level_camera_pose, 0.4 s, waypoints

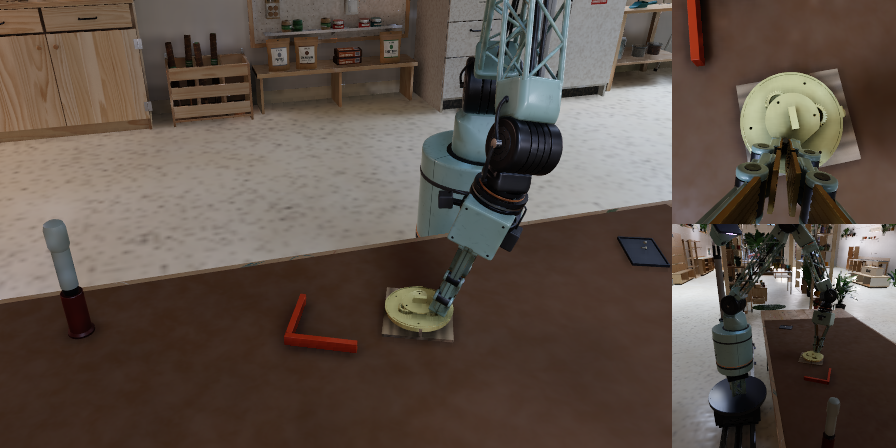R 193 680 906, -26 96 13, 45 0 89, 6. Base. Camera 736, 0 49 87, 100 0 0
R548670477474596513545500589006 B500500500

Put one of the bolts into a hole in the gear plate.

R548670477474596513545500589012
